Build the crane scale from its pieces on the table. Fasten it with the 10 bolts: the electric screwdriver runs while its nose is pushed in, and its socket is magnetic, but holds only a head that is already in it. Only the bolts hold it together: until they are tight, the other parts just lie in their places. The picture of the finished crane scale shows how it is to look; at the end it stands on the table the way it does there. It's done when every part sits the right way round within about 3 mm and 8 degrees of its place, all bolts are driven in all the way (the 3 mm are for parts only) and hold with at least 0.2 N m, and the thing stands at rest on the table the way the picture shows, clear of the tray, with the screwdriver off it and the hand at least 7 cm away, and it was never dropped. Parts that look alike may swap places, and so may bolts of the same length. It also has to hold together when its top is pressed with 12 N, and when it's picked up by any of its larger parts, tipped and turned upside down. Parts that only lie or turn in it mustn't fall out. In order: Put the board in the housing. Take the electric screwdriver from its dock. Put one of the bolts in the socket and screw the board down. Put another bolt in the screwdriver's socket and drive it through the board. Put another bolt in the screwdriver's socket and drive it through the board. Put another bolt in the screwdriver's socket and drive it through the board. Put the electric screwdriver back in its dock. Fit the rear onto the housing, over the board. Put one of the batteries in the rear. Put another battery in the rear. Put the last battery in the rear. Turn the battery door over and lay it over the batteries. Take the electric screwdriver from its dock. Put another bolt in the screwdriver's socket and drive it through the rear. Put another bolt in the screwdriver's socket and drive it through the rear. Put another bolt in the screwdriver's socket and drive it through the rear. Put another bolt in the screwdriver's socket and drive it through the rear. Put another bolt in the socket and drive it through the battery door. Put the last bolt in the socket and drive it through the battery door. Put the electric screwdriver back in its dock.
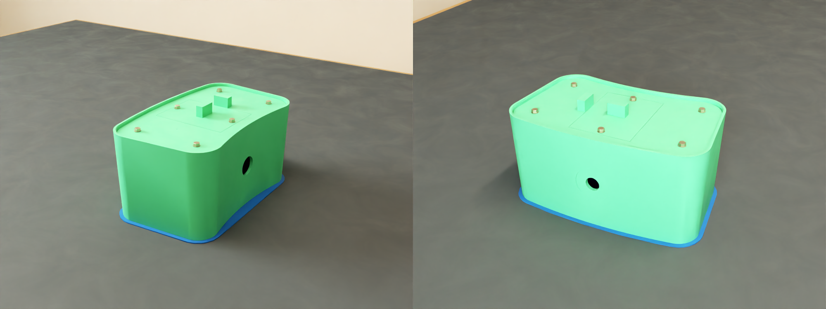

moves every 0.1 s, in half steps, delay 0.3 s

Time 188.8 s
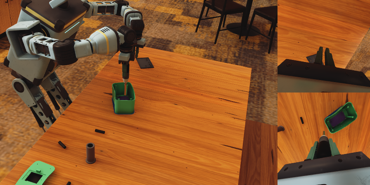C533 R496721623501600500526500597034e428674586 L512756743500600500405500532009e485701815

R458498407499526502500
R458502407500528500500
R460496408500528500500
R459496409500526500500
R461498410500526500500e448502479
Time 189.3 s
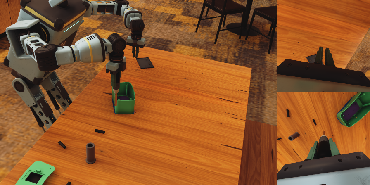C533 R485721598501600500549500587034e411676574 L512756743500600500405500532009e485700815

R462496408500526500500
R460496408500526500500
R460496408500524500500
R459498409500524500500
R460498412499522502500
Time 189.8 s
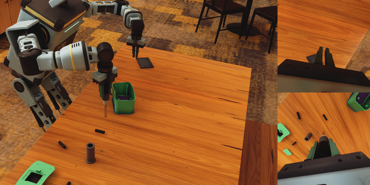C533 R474720572501600500569499573034e397678569 L512756743500600500405500532009e485700815

R462500413497518501500
R468510424498514499500
R475528441500510500500
R484538464500506500500
R494538486
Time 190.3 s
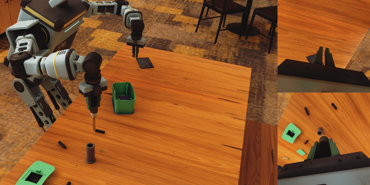C533 R464721549501600500581500559034e390680567 L512756743500600500405500532009e485700815

R498530499 L500500500
R499514502
hold
hold
hold
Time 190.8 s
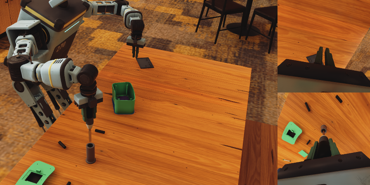C533 R462730544501600500583500556034e388683566 L512756743500600500405500532009e485700815

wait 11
R500500500
R500510500
R500524500e496500498
R500532500
R499532502
R500538500
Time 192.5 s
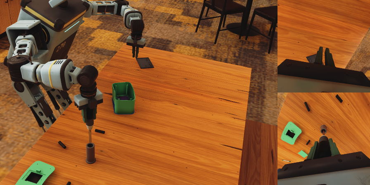C533 R462733544501600500582500557034e388683566 L512756743500600500405500532009e485701815

R498556499
R498564499
R500566500
R500552500
R500536500
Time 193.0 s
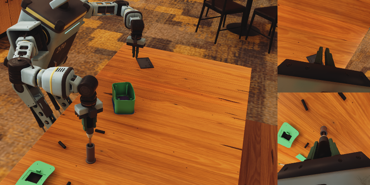C533 R462746544501600500582500557034e387687566 L512756743500600500405500532009e485701815

R500526500
R500520500
R500510500
hold
hold
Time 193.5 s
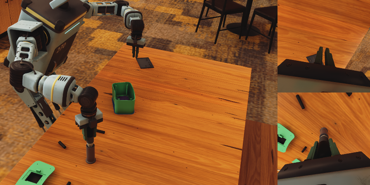C533 R462757543501600500582500557034e388691566 L512756743500600500405500532009e485701815

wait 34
R497500501500500500518
hold
R500500500
hold
hold
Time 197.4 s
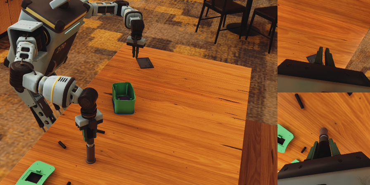C533 R461757544501600499582499557049e388691566 L512756743500600500405500532009e485701815

hold
hold
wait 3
R500492500
R500474500
R500456500
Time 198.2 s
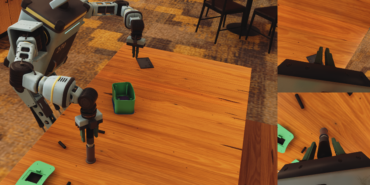C533 R462757544501600499582499557052e388691566 L512756743500600500405500532009e485701815

R500440500e497476501
R501428498
R501424498
R498428499499502502500
R500422500500508500500
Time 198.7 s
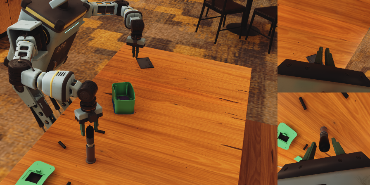C533 R462744543502600499582499557052e387686566 L512755743500600500405500532009e485700815

R489434495500522500497
R459468478500544500507
R435504464500560500496
R430532462502570501500
R434546466502574501497
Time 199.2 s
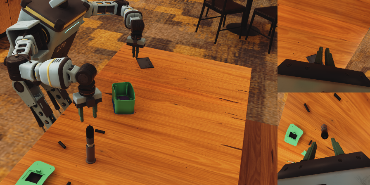C533 R458728541501600499591499541049e384683566 L512756743500600500405500532009e485700815

R440550469500574500500
R443546470500574500496
R445544471500574500500
R445544471500574500497
R447542472500574500500
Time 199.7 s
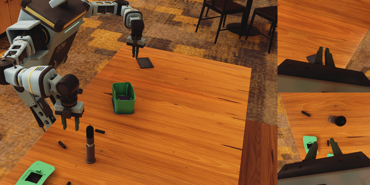C533 R440739532501600499596499474038e370688565 L512756743500600500405500532009e485700815

R447542472500574500496
R447542472500574500500
R447544472500574500497
R447548472500574500500
R447552472500574500497
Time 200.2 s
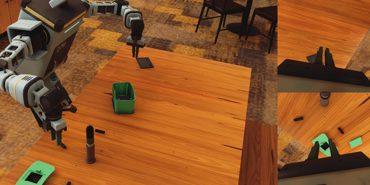C533 R426750524501600499557499418031e361691566 L512756743500600500405500532009e485700815

R447558472500572500500
R450564474500568500497
R459568478500560500500
R472566484498546499500
R486554493499526502500
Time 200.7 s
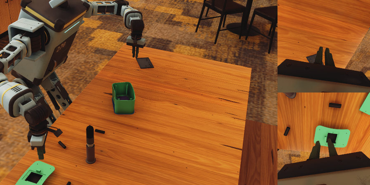C533 R411766517501600500492500400022e356692568 L512756743500600500405500532009e485700815

R495536497500510500500
hold
R500504500
hold
hold
